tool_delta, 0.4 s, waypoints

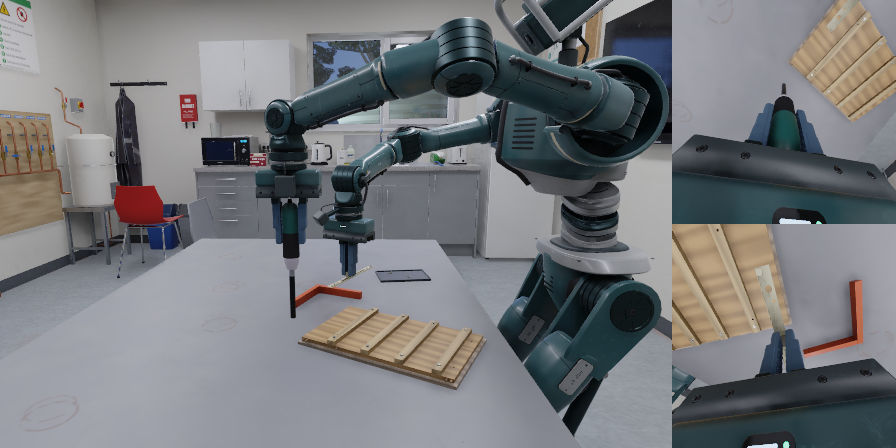R 26 295 964, 0 100 -1, -84 0 54, 7. L -84 172 770, 0 100 -1, 100 0 -8, 30. Base. Camera 404, 0 19 98, 100 1 0

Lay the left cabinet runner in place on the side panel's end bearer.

R500500499500500500493 L500501499500500500470 B498561500
